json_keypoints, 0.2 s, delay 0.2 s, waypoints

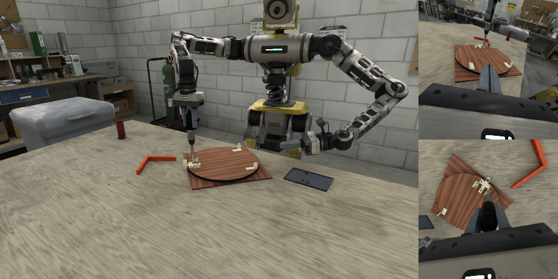R 524 -195 184, 2 2 -100, 0 -100 -2, 30. L 389 133 99, 31 -94 -15, -95 -31 0, 2. Base. Camera 1280 328 481, -80 -47 -37, -49 87 -4
{"right": {"points": [521.7, -198.2, 303.5, 523.6, -170.2, 184.2, 523.7, -220.4, 183.0]}, "left": {"points": [351.9, 246.1, 116.6, 378.9, 130.0, 98.8, 399.4, 136.8, 98.8]}, "base": [0.0, 0.0, 0.000]}

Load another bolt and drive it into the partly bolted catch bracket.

{"right": {"points": [522.1, -193.9, 301.8, 523.0, -174.1, 181.7, 523.1, -214.3, 181.8]}, "left": {"points": [352.4, 244.0, 117.6, 379.9, 128.4, 98.6, 398.9, 134.6, 98.5]}}
